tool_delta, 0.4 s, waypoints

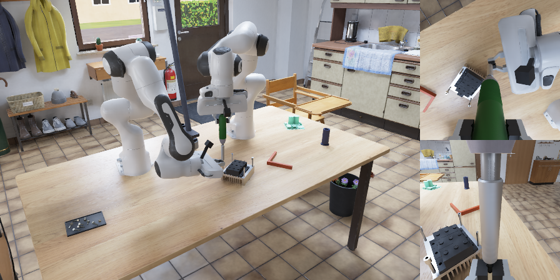R 25 681 1263, 91 14 40, 41 0 -91, 4. L 35 488 1267, -1 100 0, -99 -1 -16, 30. Camera 845, -1 41 91, 100 3 0

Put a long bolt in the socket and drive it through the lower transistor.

R497500501500500500501 L500499504500500500470
